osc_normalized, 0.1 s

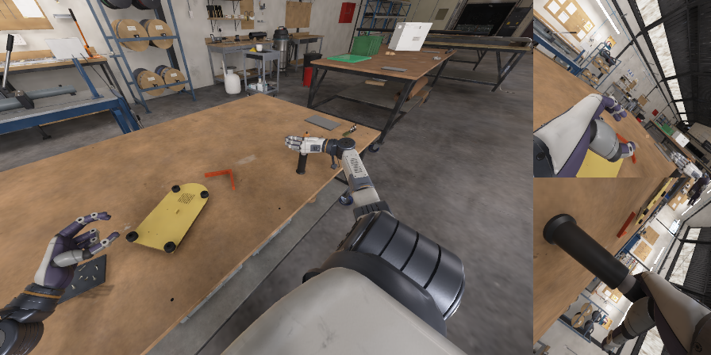R 536 -698 151, 93 -37 -5, 37 92 -12, 96, tips 16 -12 123, 21 106 124, 4 106 125, -13 107 121, -28 104 102. L 560 46 201, 0 -100 0, -97 0 -26, 47, tips 15 -16 125, 24 -78 126, 7 -78 125, -10 -41 66, -21 -39 59. Base. Head -45 42. Camera 109 -59 585, 53 -53 -67, -71 -71 0

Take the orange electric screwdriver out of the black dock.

[0.000, 0.000, 0.000, 0.000, 0.000, 0.000, -1.00, 0.000, 0.000, 0.000, 0.000, 0.000, 0.000, 0.000, 0.000, 0.000, 0.000, 0.000, 0.000, 0.000, 0.000, 0.000, 0.000, 0.000, 0.000, 0.000, 0.000, 0.000, 0.02, 0.000, 0.000, 0.000, 0.000, 0.000, 0.000, 0.000, 0.000, 0.000, 0.000, 0.000, 0.000, 0.000, 0.000, 0.000, 0.000, 0.000, 0.000, 0.000, 0.000]
